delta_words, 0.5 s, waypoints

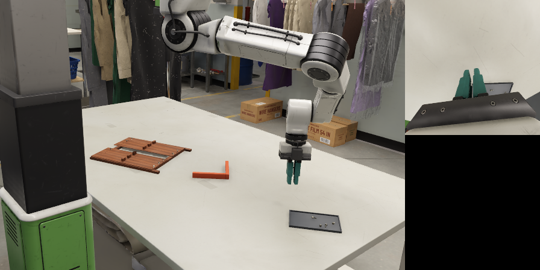R 305 573 1284, -1 100 -9, 100 0 -4, 10. Base. Camera 644, 1 32 95, 100 -3 0

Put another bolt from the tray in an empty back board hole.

R right 59 down 13 near 194 tipnear 5 cw 20 tipleft 1 B500500500
